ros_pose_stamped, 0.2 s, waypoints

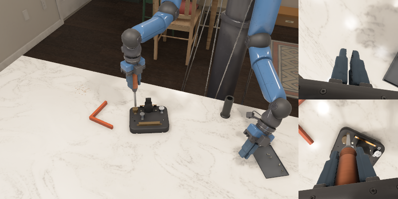R 539 -61 948, 0 0 -100, -100 6 0, 32. L 401 449 825, 53 -8 -85, -67 57 -47, 10. Base. Camera 1082 658 1674, -49 -55 -68, -75 66 0
right_pose: {position: {x: 0.5389, y: -0.0614, z: 0.9478}, orientation: {x: -0.687, y: 0.727, z: 0.001, w: 0.001}}
right_gripper: {position: 0.0317}
left_pose: {position: {x: 0.4010, y: 0.4493, z: 0.8250}, orientation: {x: -0.433, y: 0.858, z: -0.161, w: 0.225}}
left_gripper: {position: 0.0100}
base: {forward: 0.0000, left: 0.0000, turn_left: 0.000}

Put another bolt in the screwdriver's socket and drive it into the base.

right_pose: {position: {x: 0.5382, y: -0.0609, z: 0.9493}, orientation: {x: -0.687, y: 0.727, z: 0.001, w: 0.002}}
right_gripper: {position: 0.0000}
left_pose: {position: {x: 0.3735, y: 0.4917, z: 0.8211}, orientation: {x: -0.347, y: 0.913, z: -0.095, w: 0.195}}
base: {forward: -0.0002, left: 0.0001, turn_left: 0.000}
